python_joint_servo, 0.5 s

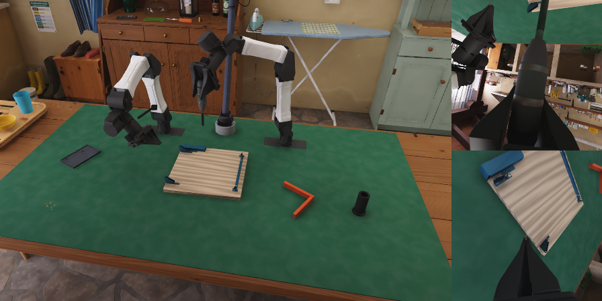R joints -6 12 99 72 53 13, 342 -217 128, 1 60 -80, 34 75 57, 1. L joints 69 5 69 53 128 25, 291 -52 327, 80 -37 -48, 42 91 0, 35. Camera 1441 267 916, -80 -15 -58, -18 98 0
right.servo_j([-0.098, 0.217, 1.727, 1.254, 0.926, 0.231])
right.gripper.move(0.001)
left.servo_j([1.203, 0.082, 1.211, 0.932, 2.227, 0.433])
left.gripper.move(0.035)

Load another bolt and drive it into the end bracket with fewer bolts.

right.servo_j([0.113, 0.255, 1.833, 1.261, 0.679, 0.821])
right.gripper.move(0.000)
left.gripper.move(0.025)
